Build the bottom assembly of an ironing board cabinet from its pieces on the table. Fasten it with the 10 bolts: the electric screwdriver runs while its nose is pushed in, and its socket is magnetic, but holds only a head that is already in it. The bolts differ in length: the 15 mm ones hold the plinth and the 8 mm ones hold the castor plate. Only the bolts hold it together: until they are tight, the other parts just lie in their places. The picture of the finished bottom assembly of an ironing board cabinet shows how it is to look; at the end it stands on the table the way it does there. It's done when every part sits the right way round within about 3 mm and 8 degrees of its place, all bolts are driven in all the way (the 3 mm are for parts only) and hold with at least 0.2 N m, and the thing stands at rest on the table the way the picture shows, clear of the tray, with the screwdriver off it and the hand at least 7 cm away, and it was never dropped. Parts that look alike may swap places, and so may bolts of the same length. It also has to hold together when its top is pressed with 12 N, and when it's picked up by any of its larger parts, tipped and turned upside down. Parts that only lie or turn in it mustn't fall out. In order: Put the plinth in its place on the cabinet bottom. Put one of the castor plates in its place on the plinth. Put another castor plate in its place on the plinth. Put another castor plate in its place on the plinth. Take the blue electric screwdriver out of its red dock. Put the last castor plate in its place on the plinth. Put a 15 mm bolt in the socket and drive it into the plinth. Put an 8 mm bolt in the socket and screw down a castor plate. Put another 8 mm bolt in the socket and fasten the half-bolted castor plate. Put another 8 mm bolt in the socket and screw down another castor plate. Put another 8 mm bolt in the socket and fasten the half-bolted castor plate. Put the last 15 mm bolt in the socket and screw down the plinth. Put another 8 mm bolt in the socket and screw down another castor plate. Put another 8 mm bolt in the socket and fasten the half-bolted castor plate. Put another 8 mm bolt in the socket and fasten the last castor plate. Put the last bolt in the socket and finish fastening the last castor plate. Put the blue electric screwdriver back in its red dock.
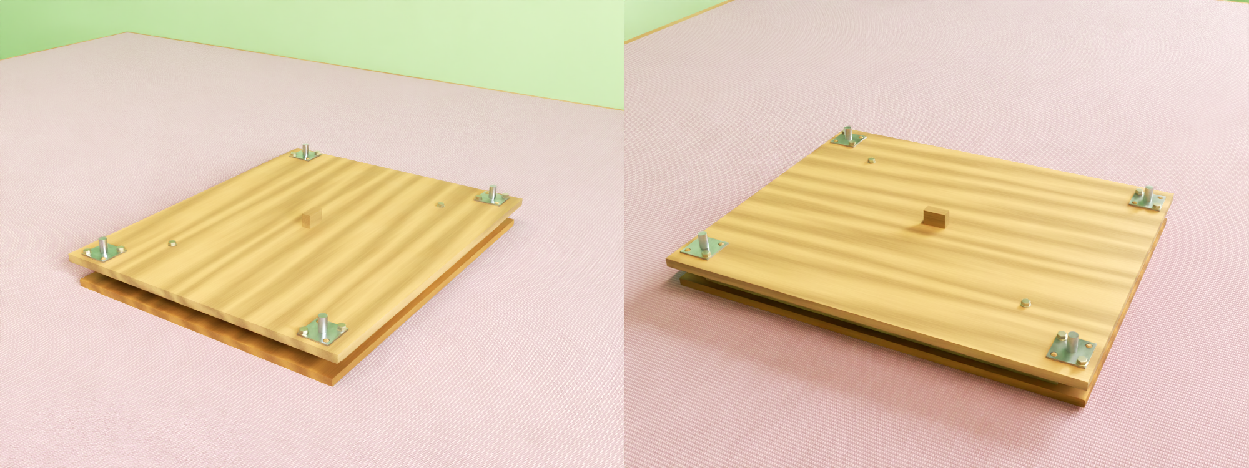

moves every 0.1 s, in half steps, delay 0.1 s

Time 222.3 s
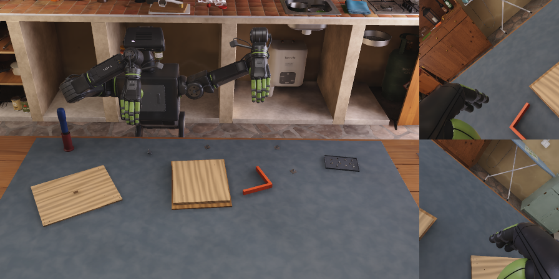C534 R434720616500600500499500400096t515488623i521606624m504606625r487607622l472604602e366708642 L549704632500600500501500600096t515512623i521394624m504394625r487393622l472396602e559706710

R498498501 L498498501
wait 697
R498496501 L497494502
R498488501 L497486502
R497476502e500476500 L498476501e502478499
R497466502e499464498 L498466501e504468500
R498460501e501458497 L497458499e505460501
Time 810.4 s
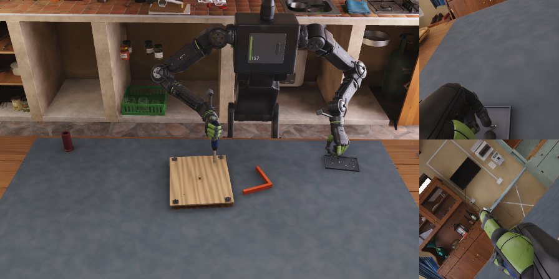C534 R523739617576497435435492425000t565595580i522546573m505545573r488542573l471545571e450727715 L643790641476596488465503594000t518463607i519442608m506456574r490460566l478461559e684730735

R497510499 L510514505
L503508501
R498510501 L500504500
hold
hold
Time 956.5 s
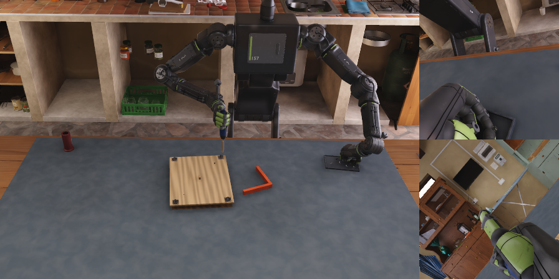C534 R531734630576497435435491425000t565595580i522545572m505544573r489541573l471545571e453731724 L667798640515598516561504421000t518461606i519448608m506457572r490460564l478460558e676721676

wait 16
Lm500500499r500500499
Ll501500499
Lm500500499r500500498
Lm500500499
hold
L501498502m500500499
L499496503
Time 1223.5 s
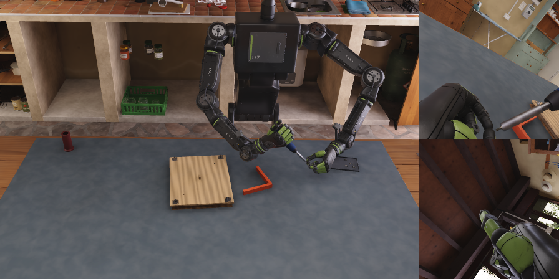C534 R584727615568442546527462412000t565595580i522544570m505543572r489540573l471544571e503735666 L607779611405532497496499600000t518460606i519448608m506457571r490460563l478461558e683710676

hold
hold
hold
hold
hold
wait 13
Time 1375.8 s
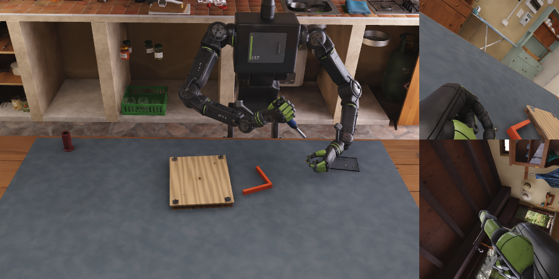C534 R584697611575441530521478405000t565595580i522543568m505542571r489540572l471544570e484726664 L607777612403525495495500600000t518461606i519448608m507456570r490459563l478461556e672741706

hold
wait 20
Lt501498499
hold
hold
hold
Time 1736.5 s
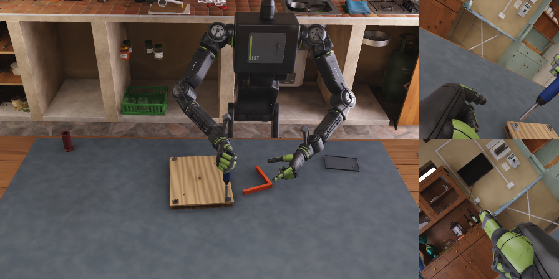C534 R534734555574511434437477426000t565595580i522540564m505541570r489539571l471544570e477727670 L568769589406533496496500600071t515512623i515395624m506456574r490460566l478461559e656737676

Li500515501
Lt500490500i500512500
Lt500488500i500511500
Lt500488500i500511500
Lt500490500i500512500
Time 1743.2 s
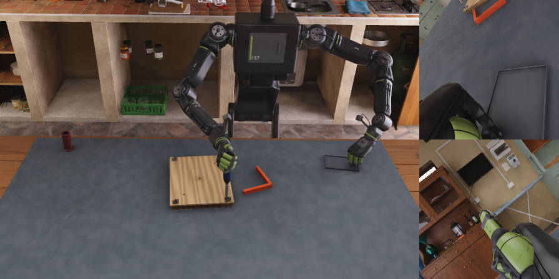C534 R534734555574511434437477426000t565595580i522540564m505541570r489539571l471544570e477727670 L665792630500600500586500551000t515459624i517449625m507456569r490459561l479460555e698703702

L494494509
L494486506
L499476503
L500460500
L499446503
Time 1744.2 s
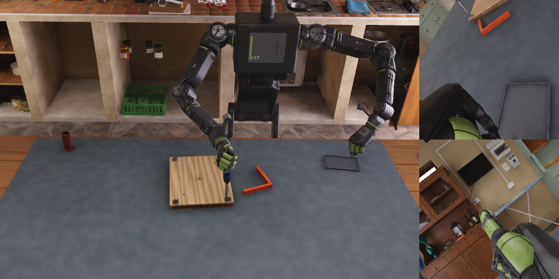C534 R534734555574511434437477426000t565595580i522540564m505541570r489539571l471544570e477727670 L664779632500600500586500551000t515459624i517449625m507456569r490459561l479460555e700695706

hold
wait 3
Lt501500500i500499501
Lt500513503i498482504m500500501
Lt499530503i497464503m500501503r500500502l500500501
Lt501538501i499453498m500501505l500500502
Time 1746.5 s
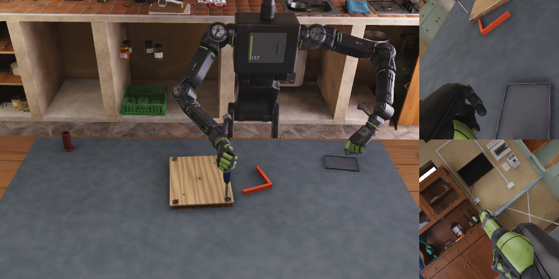C534 R534734555574511434437477426000t565595580i522540564m505541570r489539571l471544570e477727670 L664779631500600500586500551026t517482608i516427608m507457574r490460566l479461560e700695706

Lt501487499i502512500
Lt500491500i501512501
Lt500495500i500505500
Lt500495500i500505500
Lt500494500
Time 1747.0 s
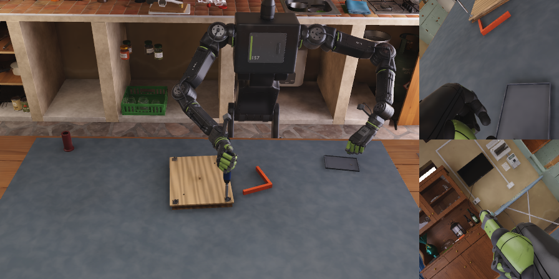C534 R534734555574511434437477426000t565595580i522540564m505541570r489539571l471544570e477727670 L664779631500600500586500551006t517469607i518440608m507457574r490460566l479461560e700695706

Lt500500499i501504498
Lt501494495i502511494m500500498r500499498l500499498
Lt502486491i503516490m500500497r500500497l500500497
Lt502485492i503514492m500500497r500500497l501500497
Lt500502502i499493504m499500502r500500502l500500502
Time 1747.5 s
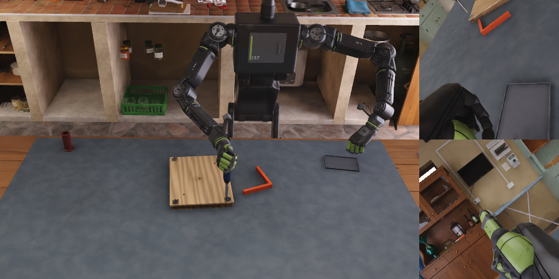C534 R534734555574511434437477426000t565595580i522540564m505541570r489539571l471544570e477727670 L664779631500600500586500551000t518461603i520450604m507457571r491460563l479461557e700695706

Lt499502503i498493504r500500502l500500502
Lt500503503m500500502
Lm500500501r500500501l500500501
hold
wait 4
L501500502
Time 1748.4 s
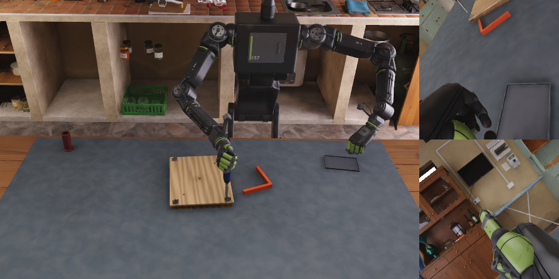C534 R534734555574511434437477426000t565595580i522540564m505541570r489539571l471544570e477727670 L664779631500600500586500551000t518464607i518443608m506457574r491460566l479461560e700695706

L504502500
L505506497
L509510495
L510512494
L512512493e496508486
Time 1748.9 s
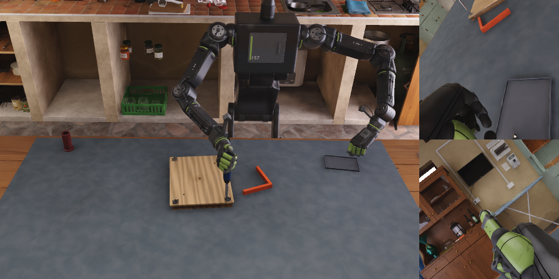C534 R534734555574511434437477426000t565595580i522540564m505541570r489539571l471544570e477727670 L666782630500600500586500551000t518464607i518443608m506457574r491460566l479461560e700697704

L511510495
L507506496
L504504500
L501502502
hold
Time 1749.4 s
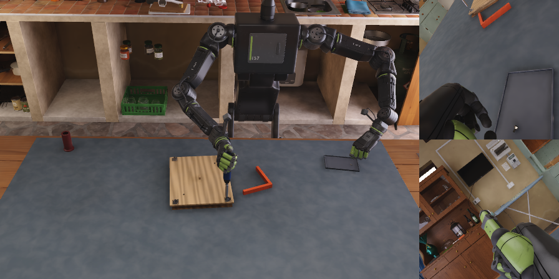C534 R534734555574511434437477426000t565595580i522540564m505541570r489539571l471544570e477727669 L668784629500600500586500551000t518464607i518443608m506457574r491460566l479461560e699698703

L498498501
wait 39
L499494503
L499494503501498502500
L497494502502494503500
L495498503505488504500
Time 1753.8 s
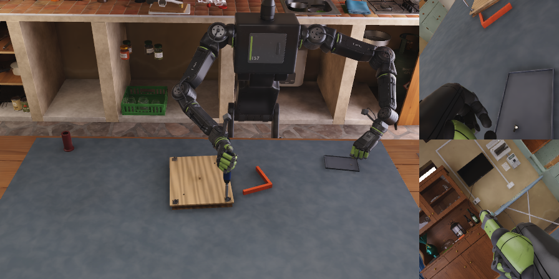C534 R534734555574511434437477426000t565595580i522540564m505541570r489539571l471544570e477727669 L669784629499600500585501552000t518464607i518443608m506457574r491460566l479461560e699698703

L496502505506480506500
L497510507508474509500
L496518509510468513500
L495524508511464514500
L497526507508468514500
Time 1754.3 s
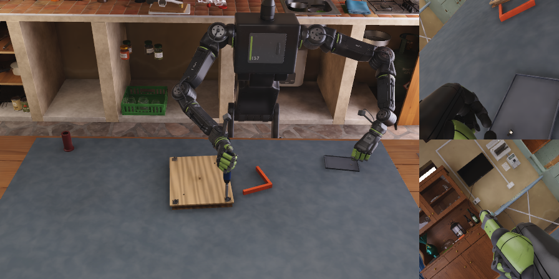C534 R534734555574511434437477426000t565595580i522540564m505541570r489539571l471544570e477727669 L667788630488599508568503573000t518464607i518443608m506457574r491460566l479461560e699699704

L499524505506474510500
L499518505504482507500
L498512504502490503500
L499506503
L498502501
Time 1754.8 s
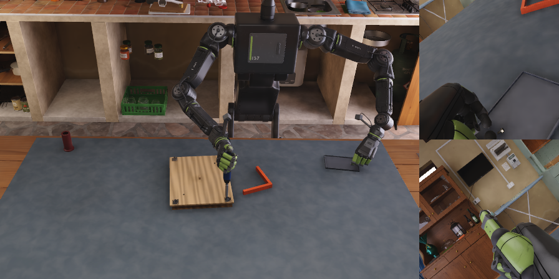C534 R534734555574511434437477426000t565595580i522540564m505541570r489539571l471544570e477727669 L667793631481598509557504582000t518464607i518443608m506457574r491460566l479461560e699702704

hold
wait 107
Lt500502500i500498500
L498496504
L498492504
L499490503499502498500
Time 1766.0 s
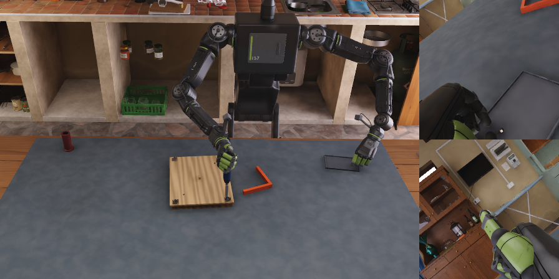C534 R534734555574511434437477426000t565595580i522540564m505541570r489539571l471544570e477727669 L667793631481598509557504582001t518465606i518441608m506457574r491460566l479461560e699701704

L499488503497502495500
L499488503492506491500
L499488503490508487500
L500492504491510485500
L499496505490510483500
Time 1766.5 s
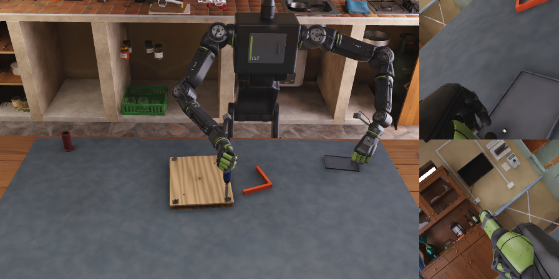C534 R534734555574511434437477426000t565595580i522540564m505541570r489539571l471544570e477727669 L667791631489599504561504579001t518465606i518441608m506457574r491460566l479461560e699699706

L500498504489508486500
L499498503492506491500
L499498503497504495500
hold
hold
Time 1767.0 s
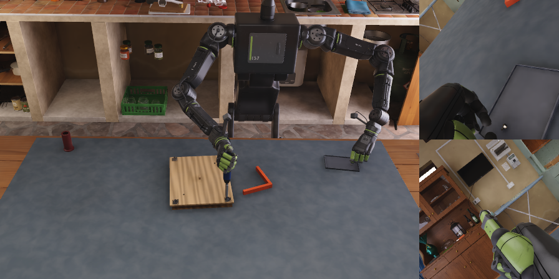C534 R534734555574511434437477426000t565595580i522540564m505541570r489539571l471544570e477727669 L668791631498600498566503575001t518465606i518441608m506457574r491460566l479461560e700697706

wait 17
L497498502
L493500504
L490502506
L486504508
L485504507
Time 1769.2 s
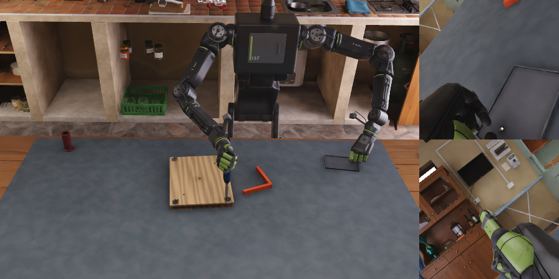C534 R534734555574511434437477426000t565595580i522540564m505541570r489539571l471544570e477727669 L666792632498600498566503575001t518465606i518441608m506457574r491460566l479461560e700697706

L487506506
L491508505
L496510505
L499510503
L499510503
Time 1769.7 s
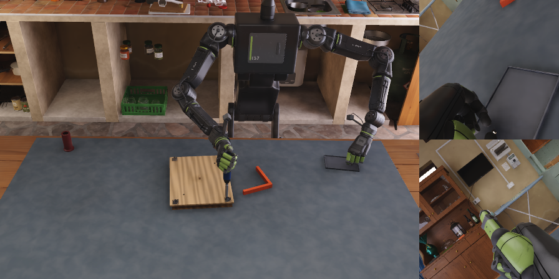C534 R534734555574511434437477426000t565595580i522540564m505541570r489539571l471544570e477727669 L665795633498600498566503575001t518465606i518441608m506457574r491460566l479461560e699699706

L499510503
L498508501
L498506501
L498504501
hold
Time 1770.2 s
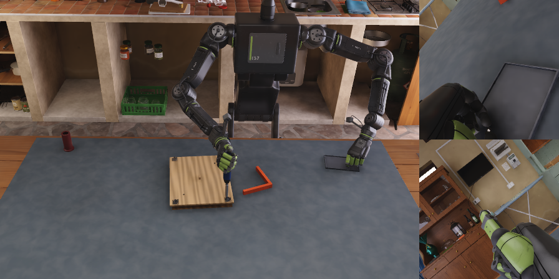C534 R534734555574511434437477426000t565595580i522540564m505541570r489539571l471544570e477727669 L665797633498600498566503575001t518465606i519441608m506457574r491460566l479461560e699701705

hold
Lt499495500i500505500
hold
Lt500496500i501505500
Lt501502500i500501500
Lt501500498i500502498m500499498r499500498l500500498
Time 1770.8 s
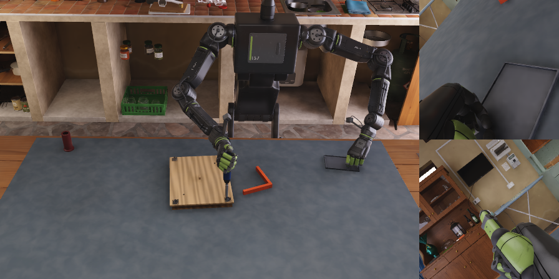C534 R534734555574511434437477426000t565595580i522540564m505541570r489539571l471544570e477727669 L665797633498600498566503575000t517462607i519445608m506457574r491460566l479461560e699701705

Li500502498m500500497r500500497
Lt500497499i500503499m500500497r500500497l501500497
Lm500500497r500500497
Lm500500497r500500497l500500498
Lm500500497l500500498
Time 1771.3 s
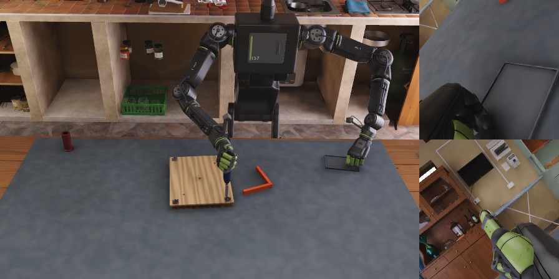C534 R534734555574511434437477426000t565595580i522540564m505541570r489539571l471544570e477727669 L665797633498600498566503575000t518463606i519446608m506456570r490460562l479461556e699701705

Lm500500497r500499498l500499498
Lm500499498
Ll500499499
Lr499499499
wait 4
L499494503
L499492503501500502500
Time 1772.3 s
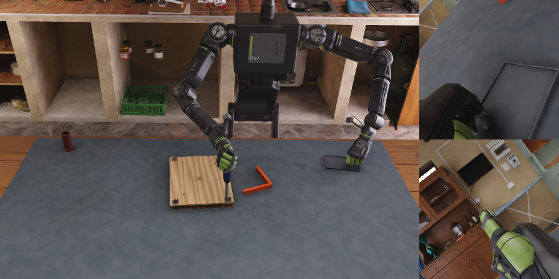C534 R534734555574511434437477426000t565595580i522540564m505541570r489539571l471544570e477727669 L665797633498600498566503575000t518462606i519446608m506456566r490459559l478459554e699701705

L498490501505500504500
L500490500509500511500
L500492500515500517500
L500496500520500521500i501503498
L500498500522500524500e486522473
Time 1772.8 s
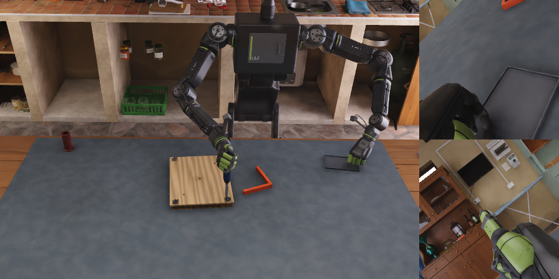C534 R534734555574511434437477426000t565595580i522540564m505541570r489539571l471544570e477727669 L665796633489599507566502575000t518462606i519446608m506456566r490459559l478459554e698702705

L502496499521500527500
L501496497522502529500
L500498500524502528500
L500496500523500526500
L501498502523500526500
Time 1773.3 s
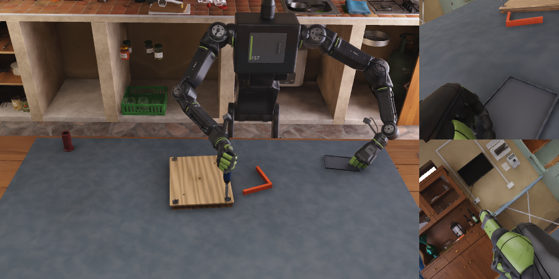C534 R534734555574511434437477426000t565595580i522540564m505541570r489539571l471544570e477727670 L664795633462588530566503575000t518462606i519446608m506456566r490459559l478459554e692712695

L500498500523502526500
L498498501522502524500
L498498501521502522500
L498498501515502517500
L498498504511500510500
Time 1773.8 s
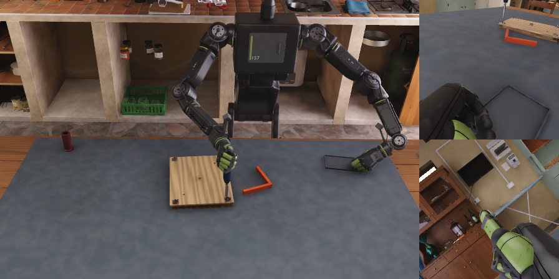C534 R534734555574511434437477426000t565595580i522540564m505541570r489539571l471544570e477727670 L664794633445571545566503575000t518462606i519446608m506456566r490459559l478459554e680721682

L497500507508500505500
hold
hold
hold
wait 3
L497504507t500499500i500501499
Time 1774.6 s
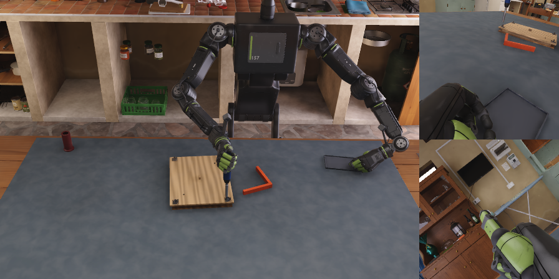C534 R534734555574511434437477426000t565595580i522540564m505541570r489539571l471544570e477727670 L664794633444568546566503575000t518462606i519446608m506456566r490459559l478459554e677722679

Lt499500500i500501500
L495506508t500502500i500498500
Lt500505501i500496500
Lt501504500i500495500
Lt500501500
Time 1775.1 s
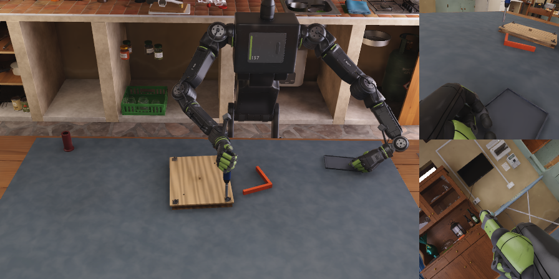C534 R534734555574511434437477426000t565595580i522540564m505541570r489539571l471544570e477727670 L664794633444569546566503575001t517466607i519443608m506456566r489459558l478459554e676722679

L496504509502502499500t500497500i500502500
L496504509500502496500
L496502509496500490500
L496498509491500485500
L496492509486500481500
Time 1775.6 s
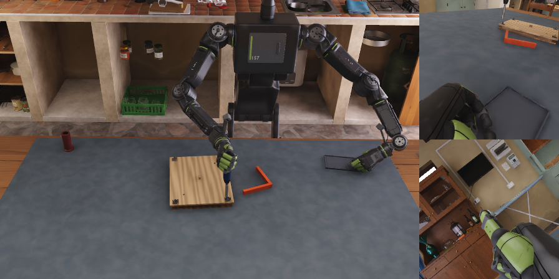C534 R534734555574511434437477426000t565595580i522540564m505541570r489539571l471544570e477727670 L664795633449574543566502575000t518463607i519444608m506456566r490459559l478459554e683719686

L496486505481498476500
L498482504476498472500i500499500m500501504r500500502l500501502
L498482504473498472500i499499500m500501505r500500504l501502503
L496484505473498472500m500500506
L495486503475498471500m500500502r500499503l501501503
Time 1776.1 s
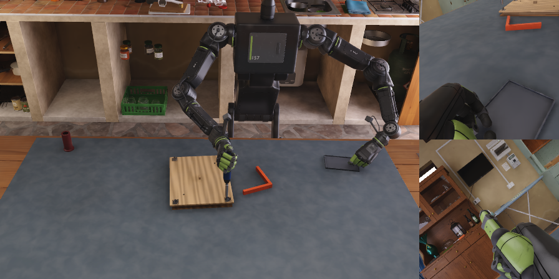C534 R534734555574511434437477426000t565595580i522540564m505541570r489539571l471544570e477727670 L664792633469592525566502575000t518463607i518443608m506457571r490459562l479461556e695707700

L496486505475500471500m500500502r500500502
L498486504475500471500m500500502r500500502
L498486504477498474500l500500501
L495486503479498478500r500501501l500499501
L496490505485500483500r500501501
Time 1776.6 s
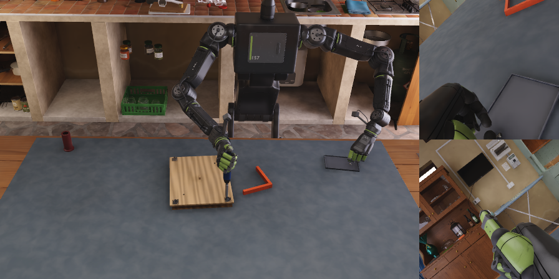C534 R534734555574511434437477426000t565595580i522540564m505541570r489539571l471544570e477727670 L665790633494600504566502575000t518463607i518443608m506457574r490459565l479461559e700697707

L497492502489500490500
L498496501494500494500
hold
hold
hold
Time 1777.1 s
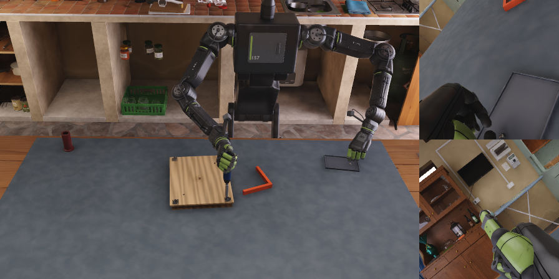C534 R534734555574511434437477426000t565595580i522540564m505541570r489539571l471544570e477727670 L665789633499600498566502575000t518463607i518443608m506457574r490460566l479461559e701696708

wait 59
L499494503
L499492503500502500500
L500494500504506502500
L502496499506510506500
L504500495509516511500
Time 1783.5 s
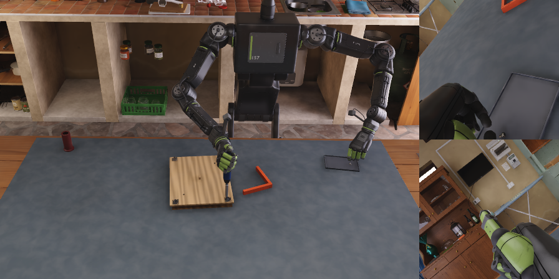C534 R534734555574511434437477426000t565595580i522540564m505541570r489539571l471544570e477727670 L665788633496600501569502573000t518463607i518443608m506457574r490460566l479461559e700696707

L506506494513522513500
L503512493514524515500
L501514495513522513500
L501514497508516509500
L502512499506510506500
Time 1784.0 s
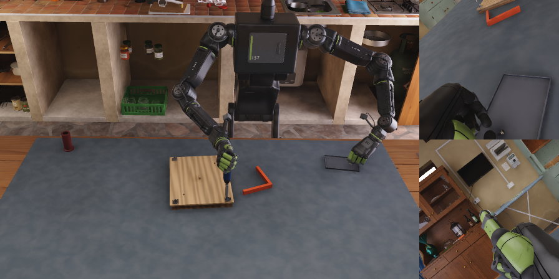C534 R534734555574511434437477426000t565595580i522540564m505541570r489539571l471544570e477727670 L666792631486598514581503558000t518463607i518443608m506457574r490460566l479461559e696706700

L501508502
L498504501
hold
hold
hold
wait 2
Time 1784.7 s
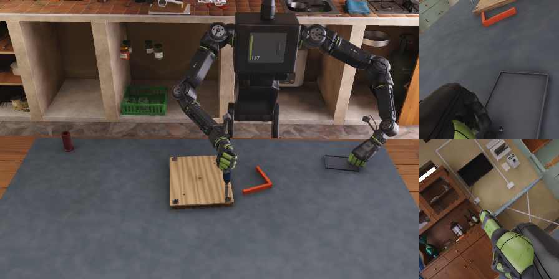C534 R534734555574511434437477426000t565595580i522540564m505541570r489539571l471544570e477727670 L666794631485598516582503557000t518463607i518443608m506457574r490460566l479461559e695708698

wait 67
L498498504
L496500505
L494504506500498500500
L493506507500496500500
L493508507
L496508505
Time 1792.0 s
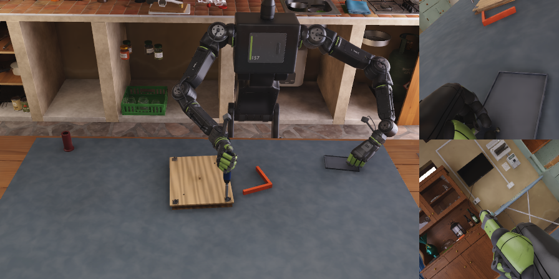C534 R534734555574511434437477426000t565595580i522540564m505541570r489539571l471544570e477727670 L665795632485598515581503558000t518463607i518443608m506457574r490460566l479461559e695709699

L497508502
L498506501
L499506503
hold
L498502504
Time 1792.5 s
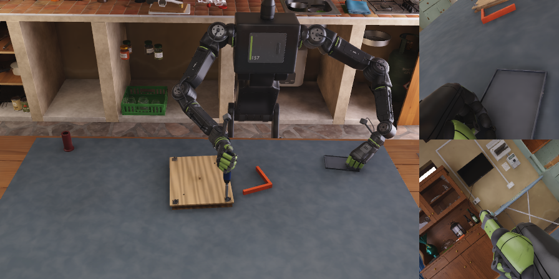C534 R534734555574511434437477426000t565595580i522540564m505541570r489539571l471544570e477727670 L665798632485598515581503559000t518463606i518443608m506457574r490460566l479461559e694710698

hold
hold
Lt500501501
hold
hold
hold
hold
Lt500502502
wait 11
Lt499502502
hold
hold
hold
L499502503i500501500
Lt500497501i501505500
Lt500496501
Lt500496500i501505499
Lt500501500i500501499
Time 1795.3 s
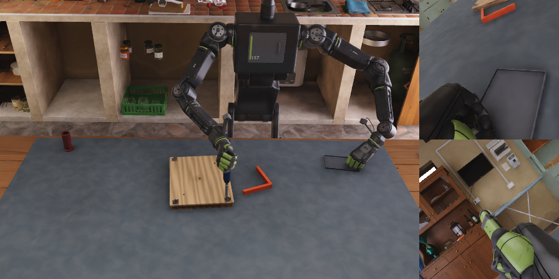C534 R534734555574511434437477426000t565595580i522540564m505541570r489539571l471544570e477727669 L665798632485598515581503559000t518460606i519447608m506457574r490460566l479461559e694710698

Lt500501500i500501499m500500499l500500499
Lr500500499
hold
Li500501500m500500499r500500499
Ll501500499
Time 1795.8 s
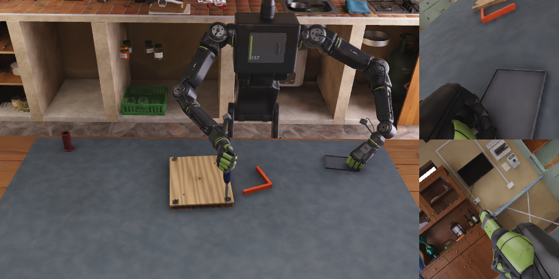C534 R534734555574511434437477426000t565595580i522540564m505541570r489539571l471544570e477727670 L665798632485598515581503559000t518461606i519447608m506457573r490460565l478461558e694710698

hold
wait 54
Lm500500499r500500499
Lt500499500i500502499
Lm500500498r500499498l500500499
hold
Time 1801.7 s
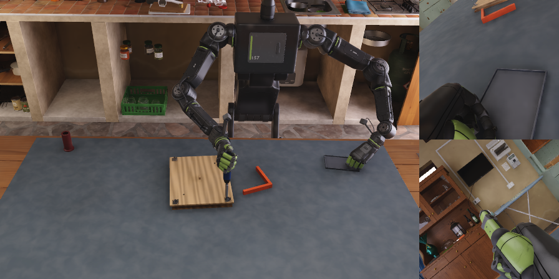C534 R534734555574511434437477426000t565595580i522540564m505541570r489539571l471544570e477727670 L665798632485598515581503559000t518461606i519448608m507456572r490460564l479461558e694710698

hold
hold
L498498504
L498496504
L499492503
L499490503
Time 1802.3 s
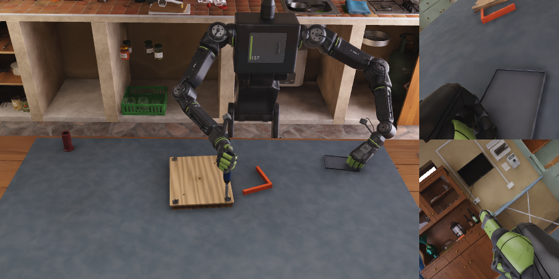C534 R534734555574511434437477426000t565595580i522540564m505541570r489539571l471544570e477727670 L665798632485598515581503558000t518461606i519448608m507457570r490459562l479461557e694710699

L498490501497498499500
hold
L499496503500500500500
hold
hold
